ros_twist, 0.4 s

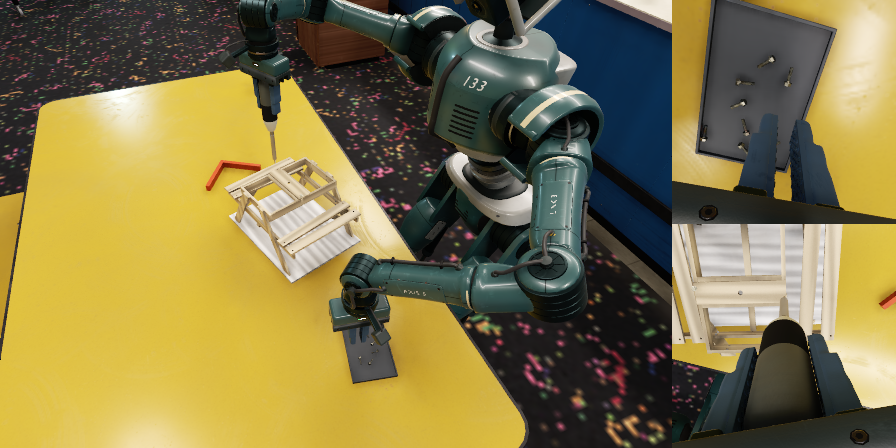R 471 -208 352, 1 0 -100, 49 -87 0, 36. L 442 264 62, -1 -2 -100, 98 -17 -1, 11. Base. Camera 667 712 885, -26 -66 -70, -93 37 0

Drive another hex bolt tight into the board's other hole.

right_twist: {linear: {x: 0.000, y: 0.000, z: -0.002}, angular: {x: -0.01, y: 0.01, z: 0.00}}
right_gripper: {position: 0.000}
left_twist: {linear: {x: 0.000, y: 0.019, z: -0.021}, angular: {x: 0.04, y: -0.03, z: 0.03}}
left_gripper: {position: 0.011}
cmd_vel: {linear: {x: 0.000, y: 0.000}, angular: {z: 0.000}}
